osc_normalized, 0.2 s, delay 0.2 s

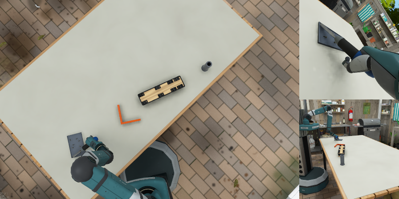R 406 284 16, 25 2 -97, 64 74 18, 0, tips 36 62 103, 20 35 71, 5 35 70. Base. Camera 432 -86 1386, 11 -3 -99, -22 -98 1

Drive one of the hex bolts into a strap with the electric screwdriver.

[0.004, 0.033, -0.006, 0.043, -0.073, 0.029, 1.00, 0.000, 0.000, 0.000, 0.000, 0.000, 0.000, 0.000, 0.000, 0.000, 0.000, 0.000, 0.000]
